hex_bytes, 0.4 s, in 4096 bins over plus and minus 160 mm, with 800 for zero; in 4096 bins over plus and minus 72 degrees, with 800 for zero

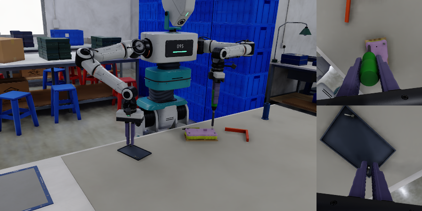R -127 606 1268, 0 100 0, -99 0 14, 12. L 324 428 1449, 0 100 0, 6 0 -100, 32. Base. Camera 1401, 1 31 95, 100 -3 0

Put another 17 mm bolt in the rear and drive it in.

800800800800800800E878057F6830800800800FFF800800800
